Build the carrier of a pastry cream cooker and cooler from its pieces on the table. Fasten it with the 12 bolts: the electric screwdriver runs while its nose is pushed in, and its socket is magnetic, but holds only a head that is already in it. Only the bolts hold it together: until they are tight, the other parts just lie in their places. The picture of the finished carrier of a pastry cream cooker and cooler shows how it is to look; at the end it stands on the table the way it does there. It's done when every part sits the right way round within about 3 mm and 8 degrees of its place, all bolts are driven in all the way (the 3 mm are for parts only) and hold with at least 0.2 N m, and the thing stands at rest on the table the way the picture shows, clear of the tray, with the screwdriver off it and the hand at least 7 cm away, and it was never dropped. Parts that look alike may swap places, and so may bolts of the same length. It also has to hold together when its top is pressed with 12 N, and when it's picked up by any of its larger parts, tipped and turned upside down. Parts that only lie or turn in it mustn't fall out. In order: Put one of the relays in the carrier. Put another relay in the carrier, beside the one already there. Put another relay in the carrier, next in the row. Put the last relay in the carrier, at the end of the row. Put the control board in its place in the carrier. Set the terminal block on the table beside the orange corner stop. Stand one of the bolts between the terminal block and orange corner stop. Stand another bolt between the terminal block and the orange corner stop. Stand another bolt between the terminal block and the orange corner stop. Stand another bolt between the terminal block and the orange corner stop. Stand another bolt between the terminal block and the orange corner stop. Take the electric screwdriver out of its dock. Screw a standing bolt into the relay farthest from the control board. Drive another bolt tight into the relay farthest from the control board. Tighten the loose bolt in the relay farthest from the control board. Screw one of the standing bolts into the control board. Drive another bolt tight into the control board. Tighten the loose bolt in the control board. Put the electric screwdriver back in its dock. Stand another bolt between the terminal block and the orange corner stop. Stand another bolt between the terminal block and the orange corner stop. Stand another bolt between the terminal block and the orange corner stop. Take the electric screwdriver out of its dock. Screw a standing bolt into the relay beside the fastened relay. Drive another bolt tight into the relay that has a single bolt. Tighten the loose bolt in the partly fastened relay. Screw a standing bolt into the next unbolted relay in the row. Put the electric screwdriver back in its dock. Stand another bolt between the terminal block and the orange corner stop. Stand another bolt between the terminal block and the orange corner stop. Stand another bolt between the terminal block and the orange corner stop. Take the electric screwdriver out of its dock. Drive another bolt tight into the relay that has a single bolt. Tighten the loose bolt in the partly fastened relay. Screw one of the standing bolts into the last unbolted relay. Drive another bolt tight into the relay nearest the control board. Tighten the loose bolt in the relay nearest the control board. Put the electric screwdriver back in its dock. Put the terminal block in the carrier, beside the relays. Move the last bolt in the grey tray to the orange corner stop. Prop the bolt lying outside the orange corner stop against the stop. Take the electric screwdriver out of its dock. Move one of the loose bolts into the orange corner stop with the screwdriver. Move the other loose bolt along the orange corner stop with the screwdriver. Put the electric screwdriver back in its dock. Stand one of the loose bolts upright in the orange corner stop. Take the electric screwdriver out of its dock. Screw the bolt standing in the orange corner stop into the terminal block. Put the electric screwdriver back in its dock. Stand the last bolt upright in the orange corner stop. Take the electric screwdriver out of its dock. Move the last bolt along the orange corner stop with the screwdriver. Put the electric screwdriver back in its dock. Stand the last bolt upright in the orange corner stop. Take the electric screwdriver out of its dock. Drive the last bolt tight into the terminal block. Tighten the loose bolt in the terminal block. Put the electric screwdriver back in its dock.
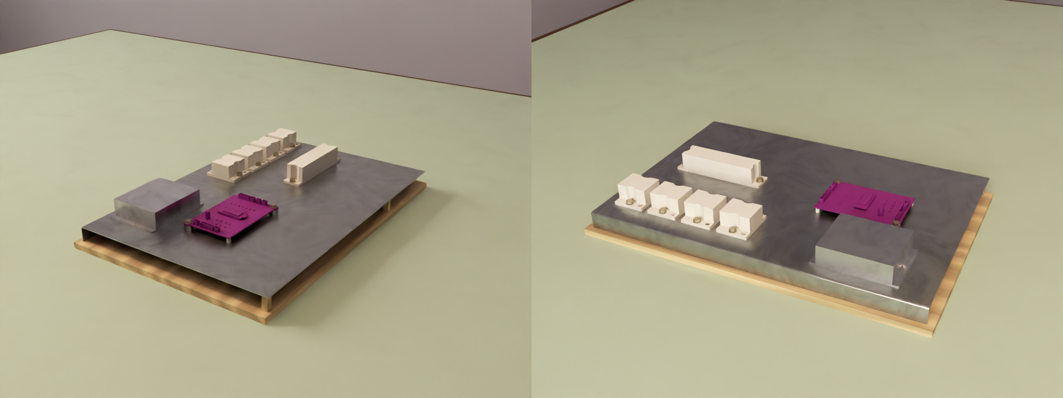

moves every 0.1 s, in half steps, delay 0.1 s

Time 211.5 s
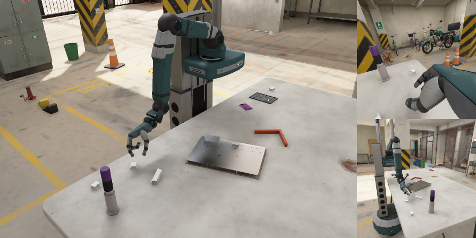C527 R455674514510567427401500487020t515522624i515571625m506543574e491556575

R450500530500510500500
R448500533500512500500
R464500524500508500500
R480500515500504500500
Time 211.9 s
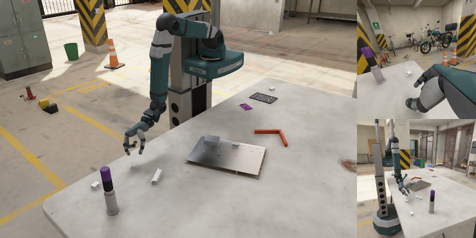C527 R446674519505567426400500494020t515522624i515571625m506543574e487556579

R490500506500502500500
hold
hold
hold
hold
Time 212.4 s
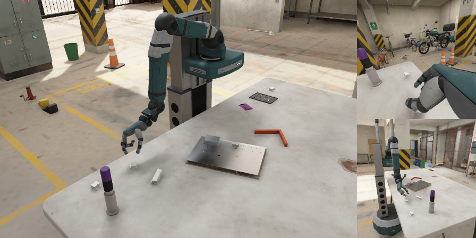C527 R445674520504567426400500495020t515522624i515571625m506543574e487556579

B500500500
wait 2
E497499
E481495
E453486
E419477
E389468
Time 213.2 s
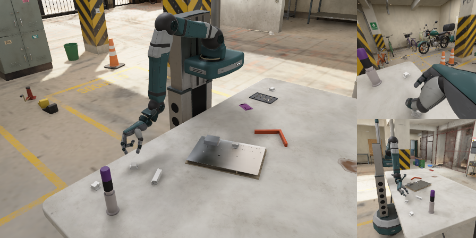C527 R445674520504567426400500495020t515522624i515571625m506543574e487556579

E368462
E360459
E365461
E384466
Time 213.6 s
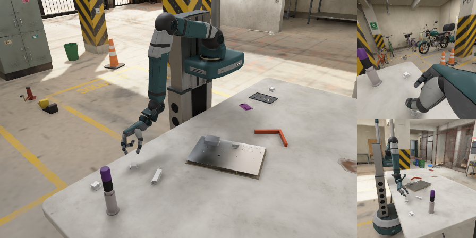C527 R445674520504567426400500495020t515522624i515571625m506543574e487556579

E413475
hold
hold
hold
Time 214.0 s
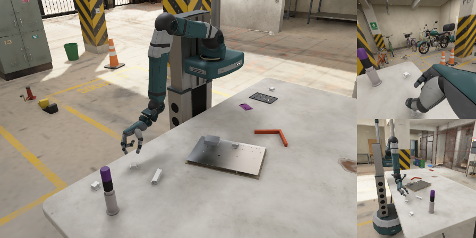C527 R445674520504567426400500495020t515522624i515571625m506543574e487556579

hold
hold
hold
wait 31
R500514500
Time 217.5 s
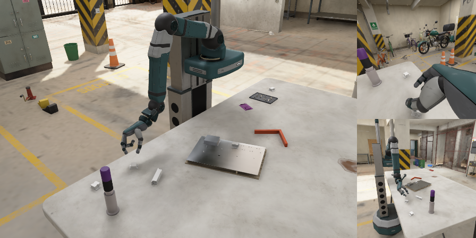C527 R445674520504567426400500495020t515522624i515571625m506543574e487556579

R500534500
R500548500503498501500
R498554501
R498548501
